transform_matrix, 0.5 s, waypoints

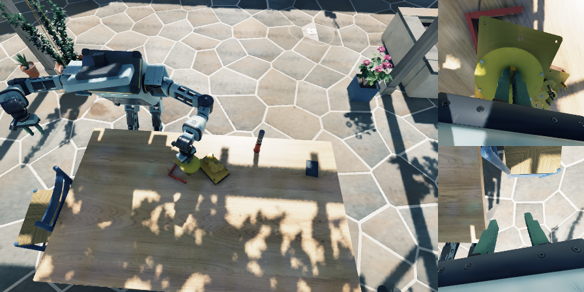R 440 -403 1038, 13 1 -99, 24 -97 3, 47. L 495 475 900, 0 -1 -100, -75 66 -1, 8. Base. Camera 1121 701 2187, -50 -3 -86, -7 100 0
right matrix: 0.961 0.243 0.131 0.440 0.244 -0.970 0.007 -0.403 0.129 0.026 -0.991 1.038; gripper: 0.047
left matrix: -0.663 -0.748 0.005 0.495 -0.748 0.663 -0.006 0.475 0.001 -0.008 -1.000 0.900; gripper: 0.008
base: 0.000 0.000 0.000

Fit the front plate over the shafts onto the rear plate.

right matrix: 0.961 0.243 0.130 0.439 0.244 -0.970 0.006 -0.403 0.127 0.026 -0.992 1.037
left matrix: -0.712 -0.702 0.005 0.484 -0.702 0.712 0.001 0.619 -0.004 -0.003 -1.000 0.890; gripper: 0.000
